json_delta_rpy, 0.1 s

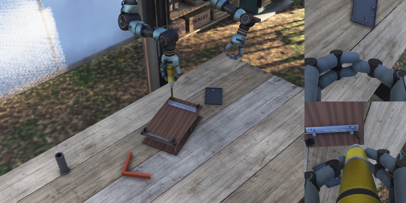R 429 -338 980, -1 2 -100, -93 -36 0, 23, tips 0 -20 144, 12 22 146, -12 18 146. L 429 105 895, 1 -56 -83, -62 -66 43, 0, tips 0 5 128, 12 -3 129, -12 -4 130. Base. Camera 1561 -1253 2012, -64 44 -63, 62 78 -8

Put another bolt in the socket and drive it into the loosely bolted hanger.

{"right": {"position": {"x": 0.1, "y": -0.1, "z": 2.9}, "grip": 0.07}}
